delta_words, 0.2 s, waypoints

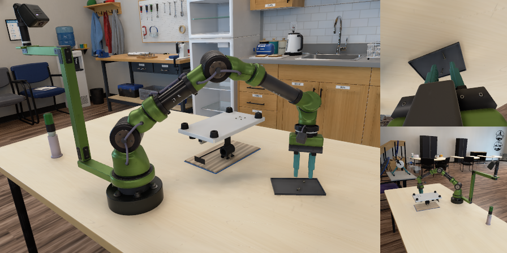R 327 453 830, -5 99 -12, 95 1 -32, 31. Camera 1258, -2 32 95, 100 6 0

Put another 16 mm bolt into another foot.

R right 1 down 11 near 1 tipnear 1 ccw 1 close 3
